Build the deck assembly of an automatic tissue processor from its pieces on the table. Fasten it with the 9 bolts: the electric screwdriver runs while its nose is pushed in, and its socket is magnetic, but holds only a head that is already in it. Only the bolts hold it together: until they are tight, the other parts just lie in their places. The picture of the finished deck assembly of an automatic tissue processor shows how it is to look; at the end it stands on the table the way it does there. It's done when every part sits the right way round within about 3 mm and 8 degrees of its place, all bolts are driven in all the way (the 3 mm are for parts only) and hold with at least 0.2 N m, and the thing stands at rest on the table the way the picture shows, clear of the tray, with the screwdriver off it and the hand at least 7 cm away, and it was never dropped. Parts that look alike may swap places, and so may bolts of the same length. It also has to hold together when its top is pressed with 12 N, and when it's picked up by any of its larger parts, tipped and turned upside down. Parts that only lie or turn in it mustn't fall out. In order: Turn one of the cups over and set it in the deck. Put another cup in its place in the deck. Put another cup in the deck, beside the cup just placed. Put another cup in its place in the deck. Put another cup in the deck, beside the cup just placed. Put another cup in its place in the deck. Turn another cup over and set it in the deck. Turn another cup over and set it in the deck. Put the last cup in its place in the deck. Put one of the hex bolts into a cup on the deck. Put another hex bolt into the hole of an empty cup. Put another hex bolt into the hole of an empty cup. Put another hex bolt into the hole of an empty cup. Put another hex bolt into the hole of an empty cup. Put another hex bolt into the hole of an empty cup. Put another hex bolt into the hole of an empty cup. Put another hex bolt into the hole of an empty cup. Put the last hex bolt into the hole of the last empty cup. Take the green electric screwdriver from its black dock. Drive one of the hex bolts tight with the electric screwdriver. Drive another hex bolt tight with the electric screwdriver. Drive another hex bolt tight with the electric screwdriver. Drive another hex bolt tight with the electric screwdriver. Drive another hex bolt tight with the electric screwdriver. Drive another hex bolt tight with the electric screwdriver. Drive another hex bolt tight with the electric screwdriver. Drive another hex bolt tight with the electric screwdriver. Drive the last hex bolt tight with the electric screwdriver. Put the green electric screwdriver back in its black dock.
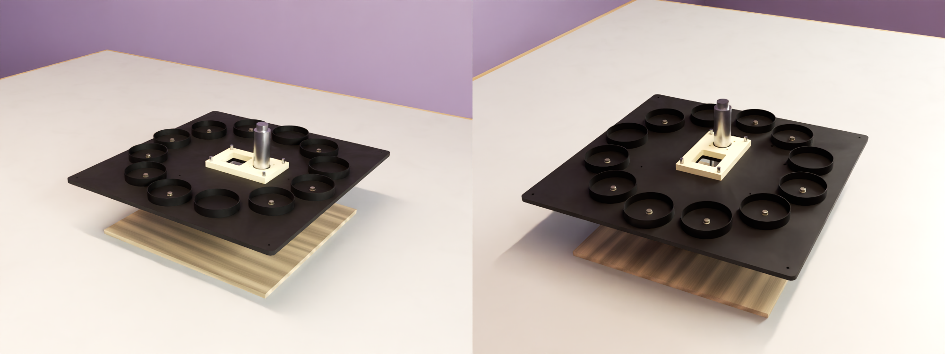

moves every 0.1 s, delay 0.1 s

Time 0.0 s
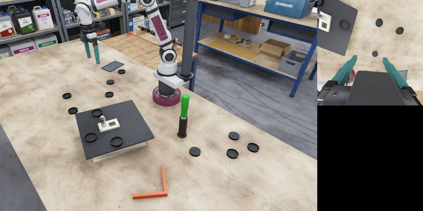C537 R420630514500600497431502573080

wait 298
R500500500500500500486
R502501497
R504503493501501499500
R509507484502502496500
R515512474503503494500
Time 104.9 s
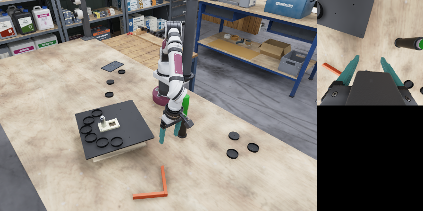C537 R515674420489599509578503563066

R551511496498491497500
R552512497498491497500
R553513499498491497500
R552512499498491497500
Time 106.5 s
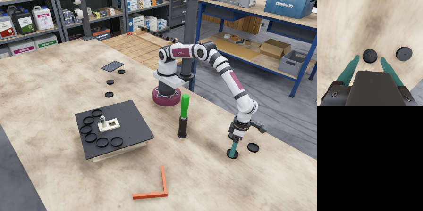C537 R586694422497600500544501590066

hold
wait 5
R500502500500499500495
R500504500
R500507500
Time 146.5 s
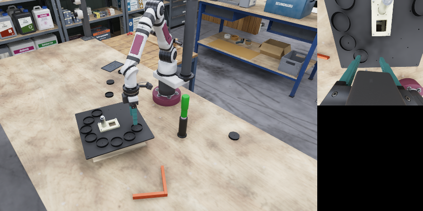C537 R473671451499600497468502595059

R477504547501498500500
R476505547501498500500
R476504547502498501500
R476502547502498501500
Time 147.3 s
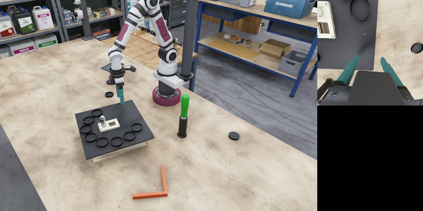C537 R452673490500600496462503593066

R477513546502498500500
R476516544
R475517544501498501500
R475518544
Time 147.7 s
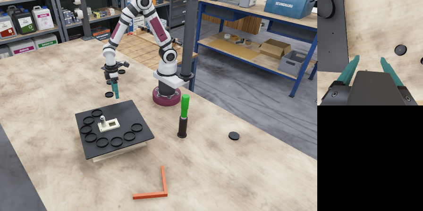C537 R442679509501600496460504592066

R476518544502498501500
R477518544502498501500
R479518540502498501500
R484517531
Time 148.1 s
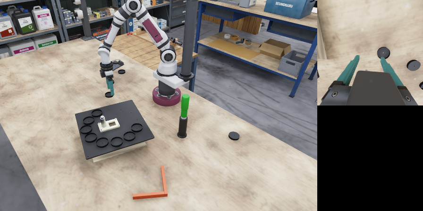C537 R432686528501600496457504590066

R489515521
R494511511
R498506504
R499503501
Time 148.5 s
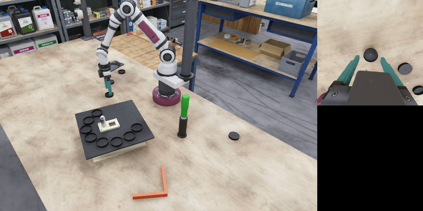C537 R427693537500600497456503590066

hold
hold
hold
hold
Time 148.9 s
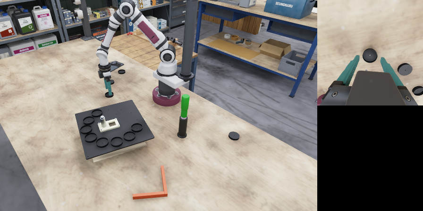C537 R426693537500600498456502590066

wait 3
R500500500500500500495
R500502500
R500505500
R500510499
R500514499499499501500
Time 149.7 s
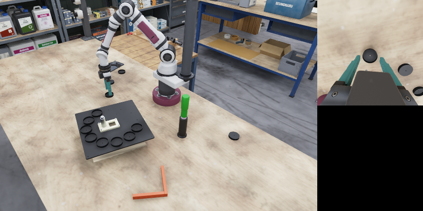C537 R426694537500600498456502590061

R500513500
R500509500500500501495
R500505500
R500502500500500500495
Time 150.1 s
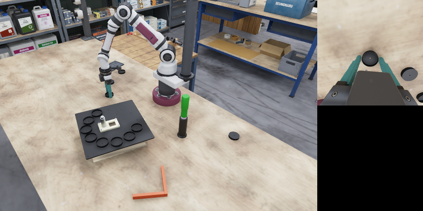C537 R426700537499600497455502589056

hold
R500500500500500500495
hold
hold
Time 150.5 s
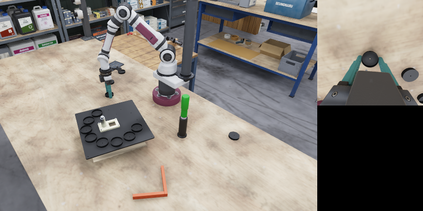C537 R426700537499600497455502589051

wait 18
R499499500
R499498500
R500495499
R501491498
R502486492500499500500
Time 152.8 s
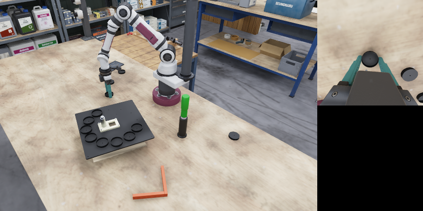C537 R426699537499600497455502589051

R503482483
R505479472500498499500
R508478462500496499500
R510478456499496500500
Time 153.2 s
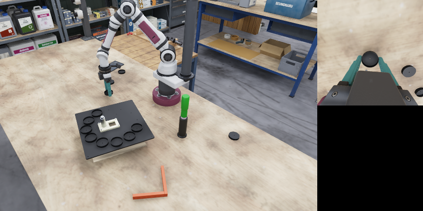C537 R428691530499600498454501589051

R509479454499496500500
R510478452499496499500
R511478451498496499500
R510479451498496499500
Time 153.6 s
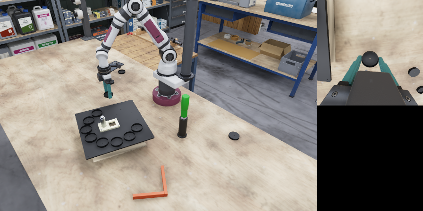C537 R432682510498600499448500586051

R509480451498496499500
R510483451499496499500
R509489452499496499500
R508497458498497499500
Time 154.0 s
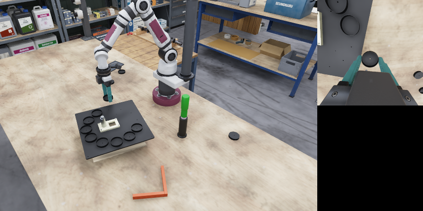C537 R436674492499600498444501583051

R506505469498498500500
R503508481498498500500
R501507491
R499505497
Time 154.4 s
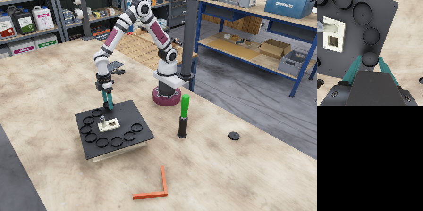C537 R439674476499600498440502580051

R499502499500500500500
hold
hold
hold
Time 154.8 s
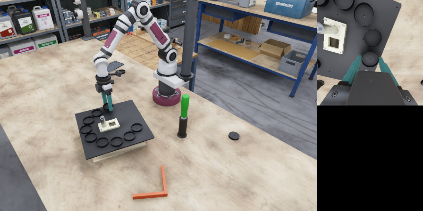C537 R439675475500600497440502580051

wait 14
R500501500
R500502500
R500504500
R500505500
R500506499
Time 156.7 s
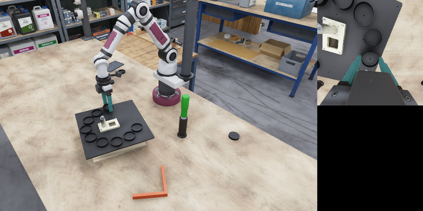C537 R439676475500600497440502580051

R500507499
R500505500
R500503500
hold
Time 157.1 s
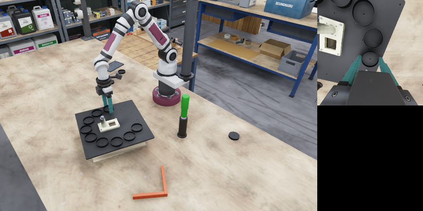C537 R439679475500600497440502580051

R500501500500500500515
R500501500500500500508
hold
hold
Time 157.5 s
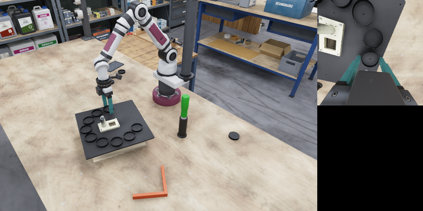C537 R439679475499600497440502580059

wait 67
R500500500
R500499500
R500495500
R500490499500499500507
R503486494501496500500
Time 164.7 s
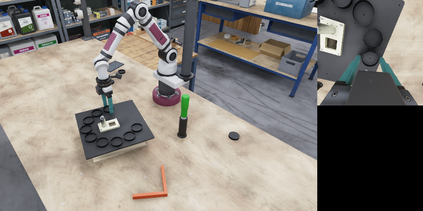C537 R439678475500600497440502580059

R506483487503493499500
R511485481504489499500
R517489475505485499500
R520493473506483498500
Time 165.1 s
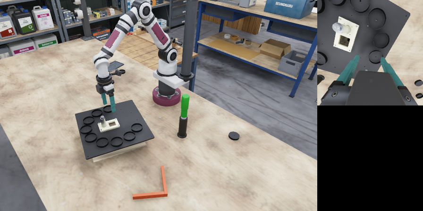C537 R443671469500600502430499571066

R521496474506483498500
R522498474506483499500
R522499474506483499500
R523500475506483499500
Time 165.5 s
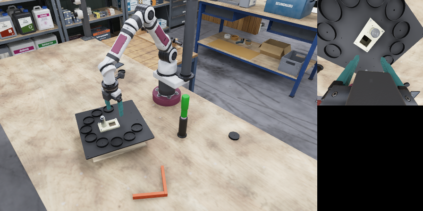C537 R451669459500599511415494553066

R525499476506483500500
R527499476506482500500
R527501477506482500500
R528502478506483500500
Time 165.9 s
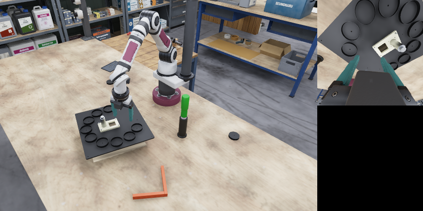C537 R464669447495597522404489525066

R530503480505483500500
R532504481505483501500
R532505482506483501500
R532506484506483501500
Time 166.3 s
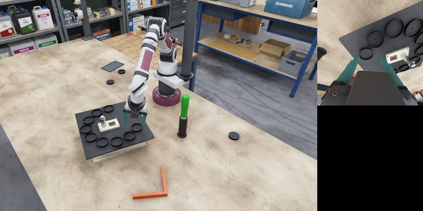C537 R477670439486595528401486498066

R532506485506483501500
R532506485505483502500
R533506485505483502500
R534506487505483502500
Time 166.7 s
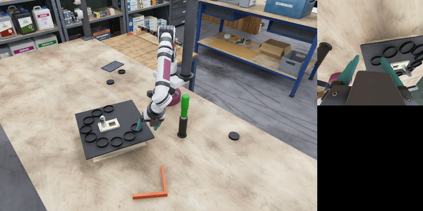C537 R492673432475591532406485471066

R535506489505483502500
R536506490505483502500
R536506491505483503500
R536506493505483503500
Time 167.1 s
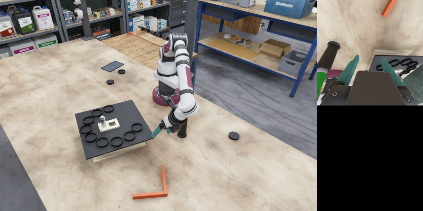C537 R507675428463587532417484446066

R536507494505483503500
R536507496505483503500
R537507498505483504500
R538507500504483504500
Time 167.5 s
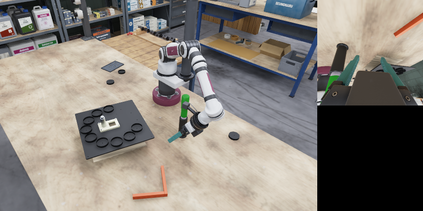C537 R521678426452583528433485428066

R538506501504483504500
R538505502504483504500
R538505504504482504500
R537506505504483504500
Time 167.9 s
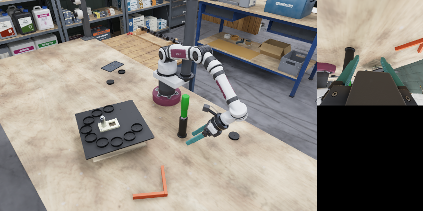C537 R540681427438577518458487410066

R537506507504483505500
R537506508504483505500
R537506509503483505500
R536506512503483505500
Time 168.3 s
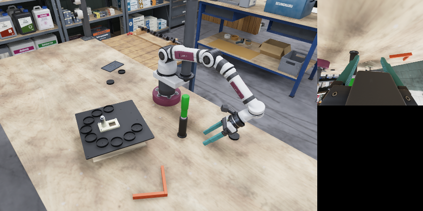C537 R556683431429571505484490402066

R536505514503483505500
R536505515503483505500
R536506516503483505500
R536506517502483506500
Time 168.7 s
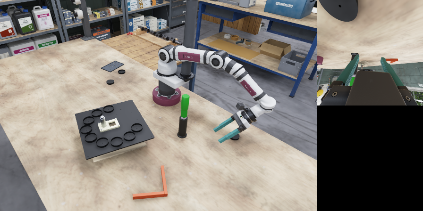C537 R572685438425565488511494401066

R536507517502483506500
R535507518502483505500
R533507520502483505500
R528508518501486505500
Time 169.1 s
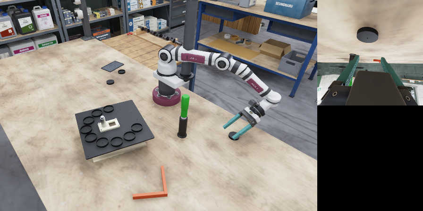C537 R587688446424558470536499407066

R521511515501489504500
R513510509501493502500
R506508503
hold
